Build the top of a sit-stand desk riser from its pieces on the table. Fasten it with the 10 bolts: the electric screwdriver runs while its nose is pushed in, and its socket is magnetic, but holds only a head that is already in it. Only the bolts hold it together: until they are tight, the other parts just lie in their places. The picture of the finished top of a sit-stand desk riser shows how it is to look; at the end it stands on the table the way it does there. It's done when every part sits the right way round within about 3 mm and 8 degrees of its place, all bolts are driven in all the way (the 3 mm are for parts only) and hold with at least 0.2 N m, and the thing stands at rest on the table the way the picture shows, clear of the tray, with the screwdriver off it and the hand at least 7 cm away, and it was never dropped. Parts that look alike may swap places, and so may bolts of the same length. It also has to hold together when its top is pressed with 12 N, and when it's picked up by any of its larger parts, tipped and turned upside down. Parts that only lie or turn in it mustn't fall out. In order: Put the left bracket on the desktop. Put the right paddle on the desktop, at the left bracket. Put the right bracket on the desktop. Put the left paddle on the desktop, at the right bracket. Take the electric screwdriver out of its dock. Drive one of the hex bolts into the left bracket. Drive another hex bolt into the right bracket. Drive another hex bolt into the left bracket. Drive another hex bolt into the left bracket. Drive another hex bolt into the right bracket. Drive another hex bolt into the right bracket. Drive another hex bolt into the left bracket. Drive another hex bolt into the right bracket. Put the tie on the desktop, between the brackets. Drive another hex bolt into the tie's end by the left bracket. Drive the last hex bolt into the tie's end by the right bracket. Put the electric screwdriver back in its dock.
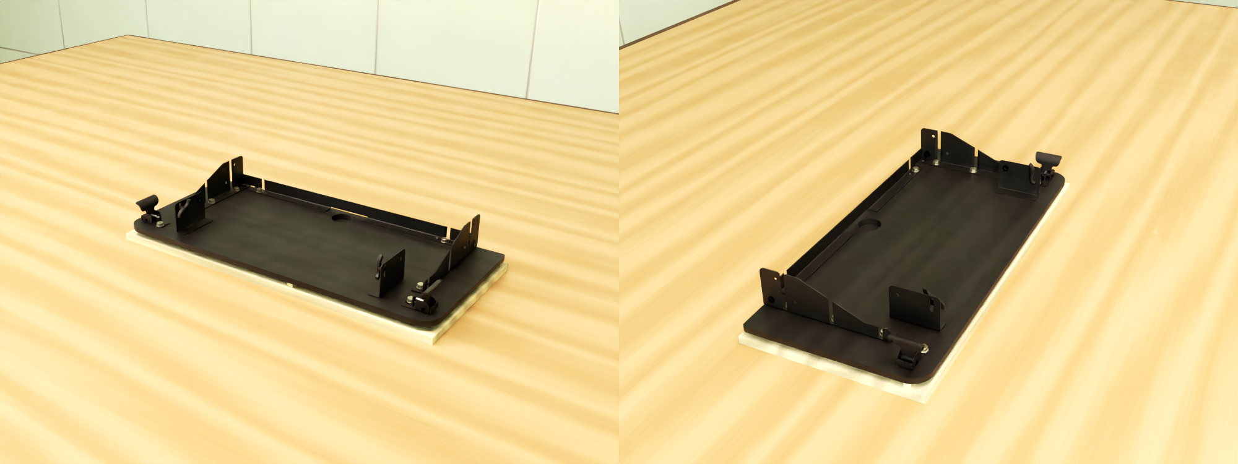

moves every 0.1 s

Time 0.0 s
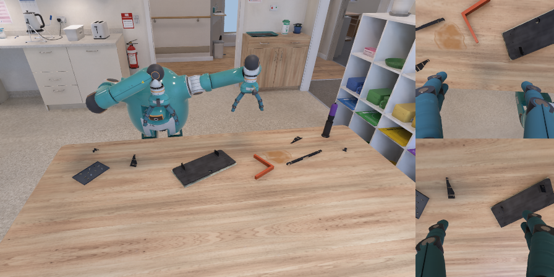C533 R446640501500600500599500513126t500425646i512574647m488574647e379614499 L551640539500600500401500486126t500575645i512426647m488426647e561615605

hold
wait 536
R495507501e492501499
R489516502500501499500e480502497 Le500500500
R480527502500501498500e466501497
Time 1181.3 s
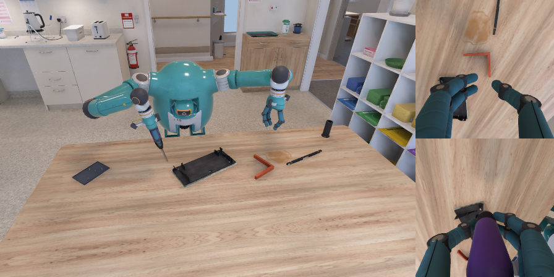C533 R441657487520598507466500594024t500480644i512522646m488521646e367627510 L573639494500600500553500415024t500521645i512480647m488480647e593607562

R454501494499507505500
R454500494499507505500
R454500494500506505500
R454501494500506505500e474490522
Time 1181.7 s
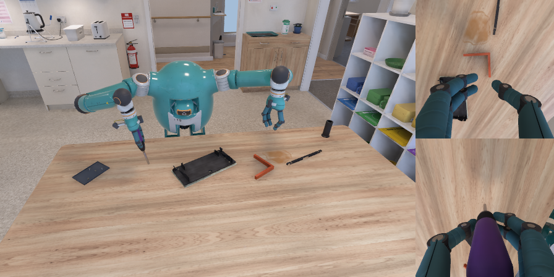C533 R420658484514599505476499597024t500480644i512522646m488521646e354625519 L573639494500600500553500415024t500521645i512480647m488480647e593607562

R455501494499507504500
R454501493499507504500
R453501493500506504500
R453501492500506504500
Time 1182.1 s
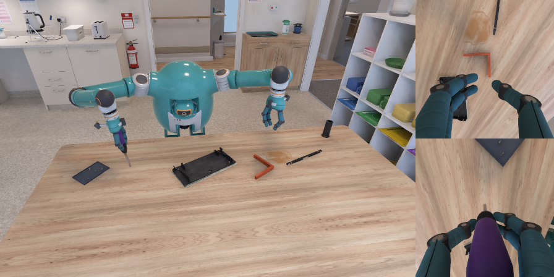C533 R400658481509600503485499599024t500480644i512522646m488521646e344621529 L573639494500600500553500415024t500521645i512480647m488480647e593607562

R454501492500506504500
R454501492500506504500
R453502492500505504500
R452503491500505504500
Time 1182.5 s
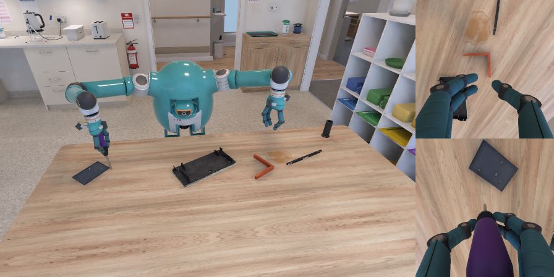C533 R380660478504600502494498600024t500480644i512522646m488521646e338617537 L573639494500600500553500415024t500521645i512480647m488480647e593607562

R452503491500505503500
R454504491500504503500e494491512
R461507493500503503500 Le500502499
R470511495500502502500
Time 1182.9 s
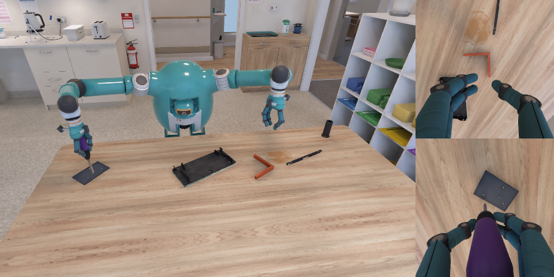C533 R361663474501600503500497600024t500480644i512522646m488521646e336614542 L573639495500600500553500415024t500521645i512480647m488480647e593606562

R483514498
R493509499
R499507500
R501502500
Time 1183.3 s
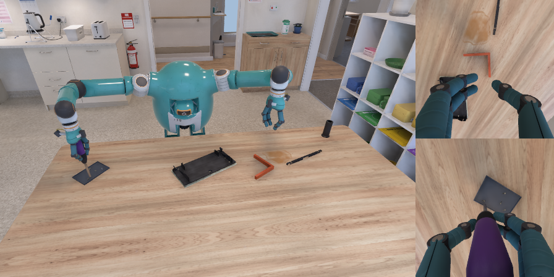C533 R358667473500600502500498600024t500480644i512522646m488521646e335616543 L573639494500600500553500415024t500521645i512480647m488480647e593607561

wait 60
Rm500479492
hold
hold
hold
hold
hold
Rt500527486
hold
hold
hold
hold
hold
hold
hold
hold
hold
hold
hold
hold
hold
hold
hold
hold
hold
hold
hold
hold
hold
hold
hold
hold
hold
hold
hold
hold
hold
hold
hold
hold
hold
hold
hold
hold
hold
hold
hold
R498500500
R495501500499501501500
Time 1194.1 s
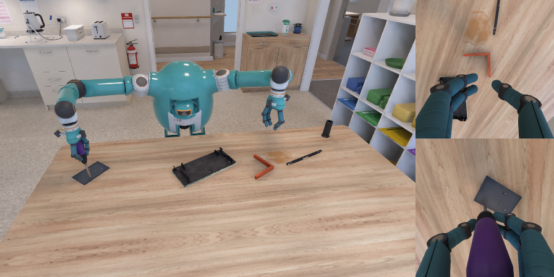C533 R358667473500600502500498600024t500480644i512522646m488521646e335616543 L573639494500600500553500415024t500521645i512480647m488480647e593607561

R494502500
R494503500500500501500
R496503500
R499502500
